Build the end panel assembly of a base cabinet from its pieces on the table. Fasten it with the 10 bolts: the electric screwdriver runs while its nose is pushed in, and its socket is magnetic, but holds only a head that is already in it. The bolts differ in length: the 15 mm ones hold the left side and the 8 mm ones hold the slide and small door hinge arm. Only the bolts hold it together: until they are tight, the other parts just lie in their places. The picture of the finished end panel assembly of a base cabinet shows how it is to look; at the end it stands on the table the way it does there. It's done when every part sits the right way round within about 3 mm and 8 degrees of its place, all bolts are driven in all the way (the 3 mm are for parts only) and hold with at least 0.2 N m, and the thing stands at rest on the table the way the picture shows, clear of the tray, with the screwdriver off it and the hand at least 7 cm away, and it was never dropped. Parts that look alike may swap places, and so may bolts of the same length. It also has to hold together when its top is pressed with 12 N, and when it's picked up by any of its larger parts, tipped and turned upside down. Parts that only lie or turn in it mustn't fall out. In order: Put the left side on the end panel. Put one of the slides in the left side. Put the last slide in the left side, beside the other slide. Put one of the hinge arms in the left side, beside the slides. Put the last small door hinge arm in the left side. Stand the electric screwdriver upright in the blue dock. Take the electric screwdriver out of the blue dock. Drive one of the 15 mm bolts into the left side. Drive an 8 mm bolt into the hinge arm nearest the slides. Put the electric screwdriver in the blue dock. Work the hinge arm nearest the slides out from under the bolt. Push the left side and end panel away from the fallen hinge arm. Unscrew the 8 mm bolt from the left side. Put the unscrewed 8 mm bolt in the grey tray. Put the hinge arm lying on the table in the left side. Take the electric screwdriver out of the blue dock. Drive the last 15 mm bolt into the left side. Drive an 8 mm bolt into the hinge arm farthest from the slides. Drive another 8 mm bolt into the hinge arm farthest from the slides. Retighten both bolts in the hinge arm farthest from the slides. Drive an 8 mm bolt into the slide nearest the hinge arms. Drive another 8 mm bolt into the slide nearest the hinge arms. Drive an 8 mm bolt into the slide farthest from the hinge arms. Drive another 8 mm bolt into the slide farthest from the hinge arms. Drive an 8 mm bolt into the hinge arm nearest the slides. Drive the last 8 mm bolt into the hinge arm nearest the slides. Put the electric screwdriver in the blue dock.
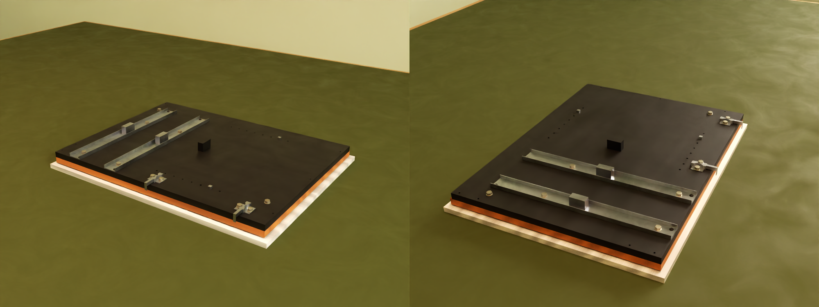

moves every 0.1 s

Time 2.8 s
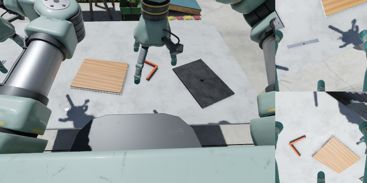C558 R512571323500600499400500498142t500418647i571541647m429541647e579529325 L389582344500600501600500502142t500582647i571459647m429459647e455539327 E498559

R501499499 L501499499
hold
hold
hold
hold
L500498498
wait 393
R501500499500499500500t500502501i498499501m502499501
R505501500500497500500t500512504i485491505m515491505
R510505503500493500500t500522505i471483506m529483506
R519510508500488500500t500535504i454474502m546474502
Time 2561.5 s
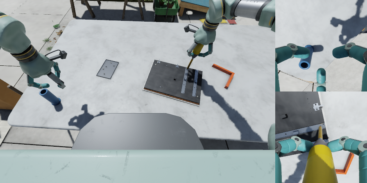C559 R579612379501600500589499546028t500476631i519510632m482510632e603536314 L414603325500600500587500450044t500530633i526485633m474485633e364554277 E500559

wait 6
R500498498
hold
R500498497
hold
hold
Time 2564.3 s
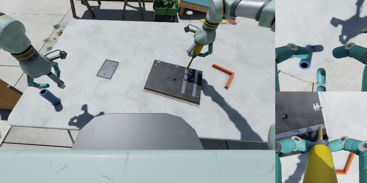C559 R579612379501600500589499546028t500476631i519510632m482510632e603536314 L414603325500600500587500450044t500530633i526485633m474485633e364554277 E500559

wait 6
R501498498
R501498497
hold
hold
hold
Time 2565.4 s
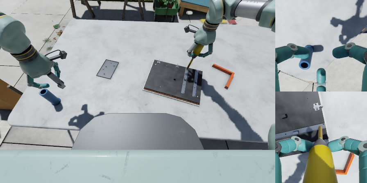C559 R579612379501600500589499546028t500476631i519510632m482510632e604536314 L414603325500600500587500450044t500530633i526485633m474485633e364554277 E500559

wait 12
Rm521487483
hold
hold
Ri474483476
hold
hold
hold
hold
R500498499
R501500498
R501503498
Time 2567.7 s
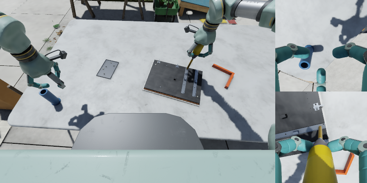C559 R579613379501600500589499546028t500476631i519510632m481509632e604536314 L414603325500600500587500450044t500530633i526485633m474485633e364554277 E500559

R501506498
R501507498
R501508498
hold
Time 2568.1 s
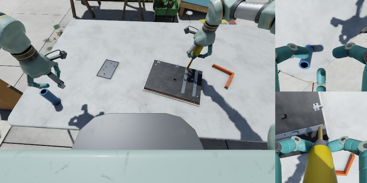C559 R579614379500600501589499546028t500476631i519510631m481509632e604537314 L414603325500600500587500450044t500530633i526485633m474485633e364554277 E500559

hold
R501504498i475483477
Rt501521486m521488483
R501504497
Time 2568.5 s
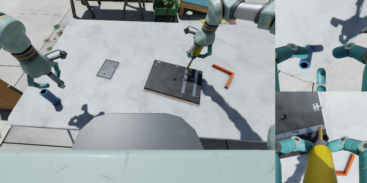C559 R579614379500600501589499546028t500476631i519510631m482509632e604537314 L414603325500600500587500450044t500530633i526485633m474485633e364554277 E500559

R501505497
R502505497
hold
R503505498m521488484
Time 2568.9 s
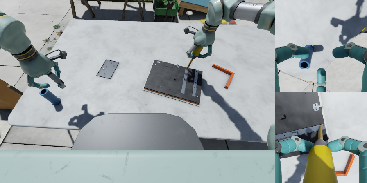C559 R579614379500600501589499546028t500476631i519510631m482510632e604538314 L414603325500600500587500450044t500530633i526485633m474485633e364554277 E500559

R502505499i475484478
R501506499
Ri475483477
R500506497
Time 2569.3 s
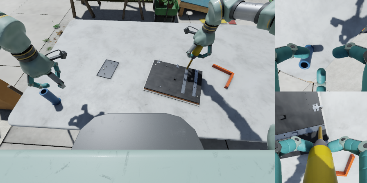C559 R579614380500600501589499546028t500476631i519510631m481510632e604538315 L414603325500600500587500450044t500530633i526485633m474485633e364554277 E500559

R501505497
R502506496
R502506497i475483478
hold
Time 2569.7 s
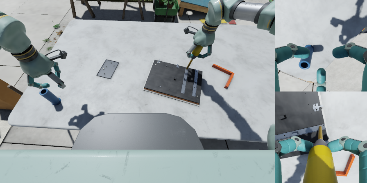C559 R579614379500600501589499546028t500476631i519510631m482510632e604538315 L414603325500600500587500450044t500530633i526485633m474485633e364554277 E500559

hold
hold
hold
hold
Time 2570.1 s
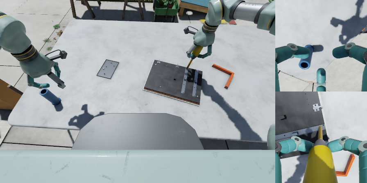C559 R579614379500600501589499546028t500476631i519510631m482510632e604538315 L414603325500600500587500450044t500530633i526485633m474485633e364554277 E500559

hold
hold
hold
hold
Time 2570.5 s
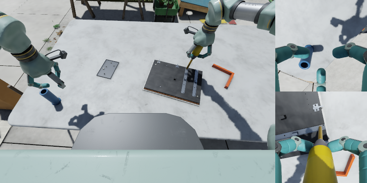C559 R579614379500600501589499546028t500476631i519510631m482510632e604538315 L414603325500600500587500450044t500530633i526485633m474485633e364554277 E500559

R502505497
hold
R502506497
hold
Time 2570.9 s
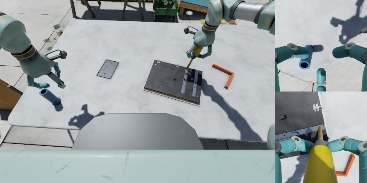C559 R579614379500600501589499546028t500476631i519510631m482510632e604538314 L414603325500600500587500450044t500530633i526485633m474485633e364554277 E500559

hold
hold
hold
hold
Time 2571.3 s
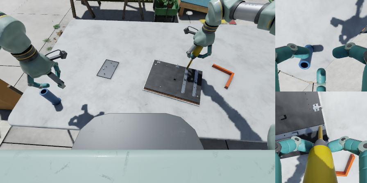C559 R579614379500600501589499546028t500476631i519510631m482510632e604538314 L414603325500600500587500450044t500530633i526485633m474485633e364554277 E500559

hold
hold
hold
Rt501520487
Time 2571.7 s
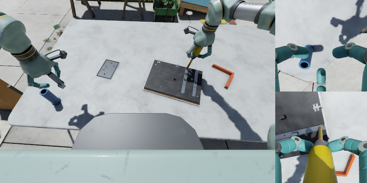C559 R579614379500600501589499546028t500476631i519510631m482510632e604538314 L414603325500600500587500450044t500530633i526485633m474485633e364554277 E500559

Rt501520487
hold
hold
Rt501521486
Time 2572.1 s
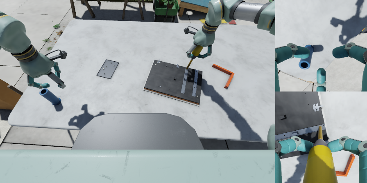C559 R579614379500600501589499546028t500476631i519510631m482510632e604538314 L414603325500600500587500450044t500530633i526485633m474485633e364554277 E500559

Re498511502
Rt501520487 Le501500502
Rt501520487
R502505498
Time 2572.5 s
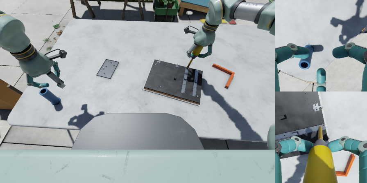C559 R580616378500600501588499547028t500476631i519510631m482510632e606541314 L416605323500600500587500451044t500530633i526485633m474485633e366556274 E500559

R502504498t501521486
R501502498t501520487
R501499498t501520487
R501495498t501520487
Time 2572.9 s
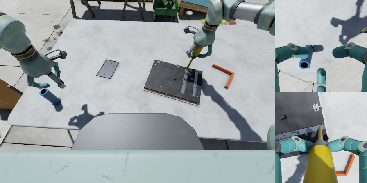C559 R579614379500600501589499546028t500476631i519510631m482510632e604538314 L414603325500600500587500450044t500530633i526485633m474485633e364554277 E500559

R501492498499500499500
R501490498t501521486
R501488499i474483476
R500486500t501521485
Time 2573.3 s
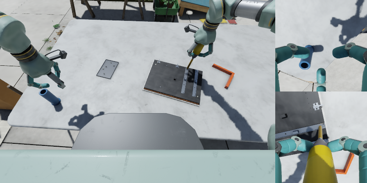C559 R579612379501600500589499546028t500476631i519510632m481510632e604537314 L414603325500600500587500450044t500530633i526485633m474485633e364554277 E500559

R500488500t501521486
Ri475483476
R500495499
Rt501521485
Rt501521485
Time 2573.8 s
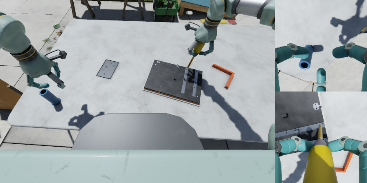C559 R579610379501600500589499546028t500476631i519510632m481510632e603536314 L414603325500600500587500450044t500530633i526485633m474485633e364554277 E500559

Rt501521485
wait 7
Rt501521486
Rt501521486
hold
Rt501521485
Rt501521485
hold
Rt501521486
Rt501521486
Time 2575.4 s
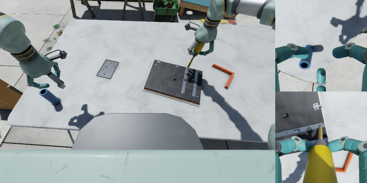C559 R579610379501600500589499546028t500476631i519510632m481510632e603536314 L414603325500600500587500450044t500530633i526485633m474485633e364554277 E500559

Rt501521486
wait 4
Rt501521486
Rt501521486
Rt501521486
Rt501521486
Rt501521486
Rt501521486
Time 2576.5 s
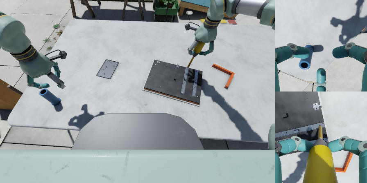C559 R579610379501600500589499546028t500476631i519510632m481510632e603536314 L414603325500600500587500450044t500530633i526485633m474485633e364554277 E500559

Rt501521486i475482476m521489484
Rt501521486
Rm521489483
hold
Rt501521486
Rt501521486
Rt501521486
Rt501521486
Rt501521486
Rt501521486
R500499498t501521486
R499502498500500499500t501521486
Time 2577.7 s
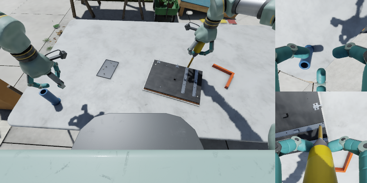C559 R579610379501600500589499546028t500476631i519510632m482510632e603536314 L414603325500600500587500450044t500530633i526485633m474485633e364554277 E500559

R499504498t501521486
R499505498t501521486
R499504498t501521486
R500502498t501521486
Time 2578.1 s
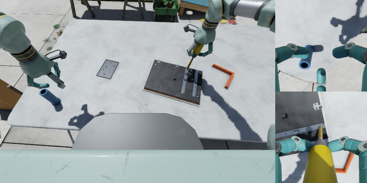C559 R579612379502600500589498546028t500476631i519510632m482510632e603536314 L414603325500600500587500450044t500530633i526485633m474485633e364554277 E500559

R500501498t501521486
R501500498t501521486
Rt501521486
Rt501521486
Rt501521486
